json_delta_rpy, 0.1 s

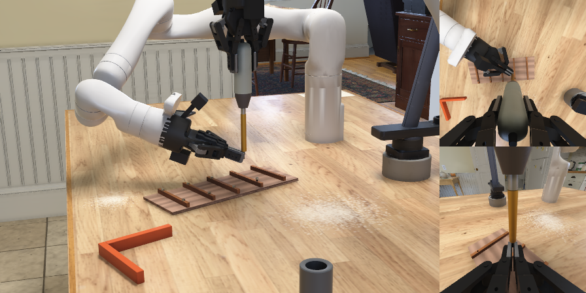R 371 -43 70, -88 32 -35, 34 94 0, 2. L 347 -33 263, 0 0 -100, -95 -31 0, 36. Camera 678 1230 450, -21 -94 -27, -97 22 -3

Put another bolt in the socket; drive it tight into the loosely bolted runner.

{"right": {"grip": 0.00}, "left": {"rotation": {"roll": -0.2, "pitch": 0.1, "yaw": 1.3}, "grip": 0.30}}
